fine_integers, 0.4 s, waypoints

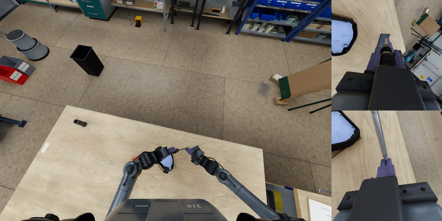R 245 -164 87, 52 56 -64, 85 -28 45, 2. L 231 -37 199, 24 -65 -72, 45 -59 67, 31. Base. Head 0 69. Camera 216 0 970, 36 0 -93, 0 -100 0
24535,-16394,8682,-20819,-18267,-12916,186,23115,-3728,19900,22835,6800,584,3123,0,0,0,7,12000

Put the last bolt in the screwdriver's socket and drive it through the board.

24510,-16110,8733,-20800,-18258,-12939,21,23186,-3753,19933,22906,6768,703,0,-1,-23,1,115,12000
